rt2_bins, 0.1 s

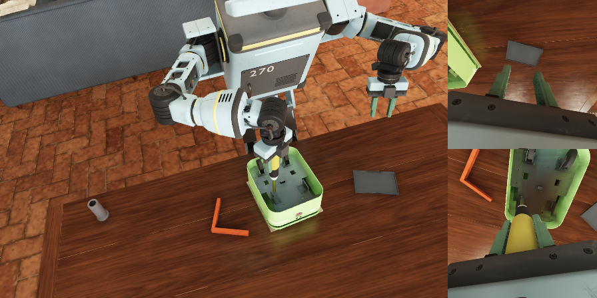R 516 -143 1040, 0 0 -100, -50 87 0, 36. L 410 267 1012, 24 -9 -97, 34 94 -1, 40. Base. Camera 1095 -323 1862, -64 5 -77, 23 97 -13

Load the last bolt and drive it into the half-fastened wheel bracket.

0 128 128 125 128 128 128 196 128 128 128 128 128 128 162 128 128 128
